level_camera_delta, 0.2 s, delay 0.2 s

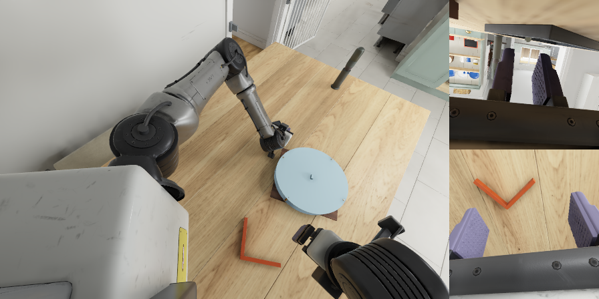R 199 411 -12, 12 98 12, 70 0 -71, 94. L 273 645 472, 53 51 68, -79 0 61, 24. Base. Camera 685, 0 87 50, 100 0 0

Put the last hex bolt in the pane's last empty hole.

R500500500 L503508503500497500486 B500500500
